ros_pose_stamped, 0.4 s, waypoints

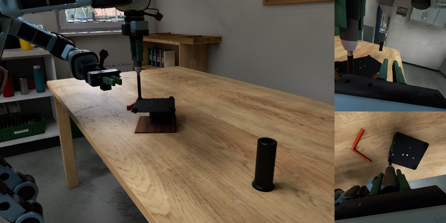R 507 -173 231, 1 0 -100, 0 -100 0, 35. L 417 -188 156, 9 -100 -1, -100 -9 0, 14. Base. Camera 110 -1098 356, 46 83 -31, 87 -49 -2
right_pose: {position: {x: 0.5067, y: -0.1728, z: 0.2306}, orientation: {x: -1.000, y: -0.001, z: -0.004, w: 0.000}}
right_gripper: {position: 0.0346}
left_pose: {position: {x: 0.4165, y: -0.1882, z: 0.1558}, orientation: {x: 0.524, y: -0.478, z: 0.520, w: 0.476}}
left_gripper: {position: 0.0137}
base: {forward: 0.0000, left: 0.0000, turn_left: 0.000}

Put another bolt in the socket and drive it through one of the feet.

right_pose: {position: {x: 0.5081, y: -0.1744, z: 0.2304}, orientation: {x: -1.000, y: 0.000, z: -0.002, w: 0.003}}
right_gripper: {position: 0.0000}
left_pose: {position: {x: 0.4163, y: -0.1885, z: 0.1552}, orientation: {x: 0.524, y: -0.478, z: 0.520, w: 0.476}}
base: {forward: 0.0002, left: 0.0000, turn_left: 0.000}
